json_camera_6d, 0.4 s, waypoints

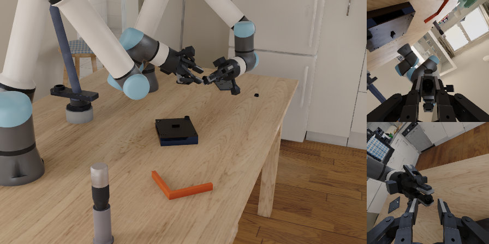R 47 -166 1531, 78 34 53, -5 87 -49, 36. L 94 -153 1568, -61 34 -71, 62 -35 -70, 20. Camera 658, 2 -92 -39
{"right": {"position": [0.047, -0.166, 1.531], "rotation": [0.628, -0.348, -0.696, -0.054, 0.872, -0.486], "gripper": 0.036}, "left": {"position": [0.094, -0.153, 1.568], "rotation": [0.486, 0.874, -0.001, 0.623, -0.347, -0.701], "gripper": 0.020}}

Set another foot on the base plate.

{"right": {"position": [0.058, -0.160, 1.539], "rotation": [0.627, -0.349, -0.697, -0.053, 0.873, -0.485], "gripper": 0.036}, "left": {"position": [0.094, -0.153, 1.568], "rotation": [0.486, 0.874, -0.002, 0.623, -0.348, -0.701], "gripper": 0.000}}
